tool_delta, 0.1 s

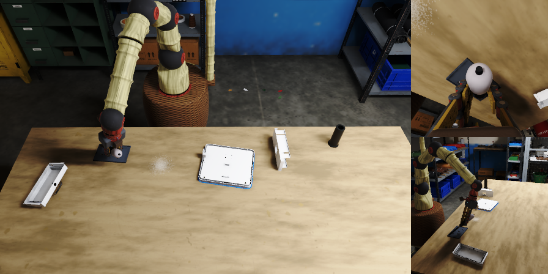R -394 1051 852, -25 93 25, -73 -1 -68, 29. Base. Camera 1893, 0 75 66, 100 0 0

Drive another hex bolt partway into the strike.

R504500495500501500471 B500500500
